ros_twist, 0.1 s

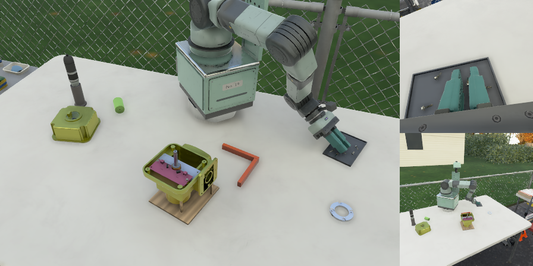R -272 418 27, -33 80 -50, 93 37 0, 14. Camera 514 995 810, -32 -69 -65, -91 42 0

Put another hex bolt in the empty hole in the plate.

twist: {linear: {x: 0.003, y: 0.001, z: -0.011}, angular: {x: 0.00, y: 0.00, z: 0.00}}
gripper: {position: 0.017}
